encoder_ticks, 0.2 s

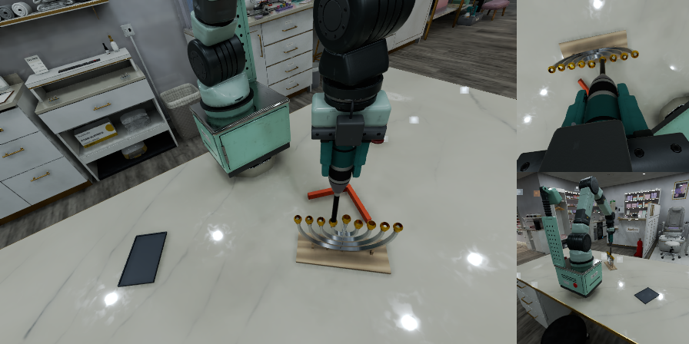R joints -9 23 -9 109 5 48 40, 441 -20 1050, 0 0 -100, -68 -73 0, 37. Camera 637 -253 1330, -67 29 -68, 51 84 -15
1949,2309,1943,3292,2105,2595,2501,37

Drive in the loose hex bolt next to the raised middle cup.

1948,2308,1943,3291,2104,2597,2502,21
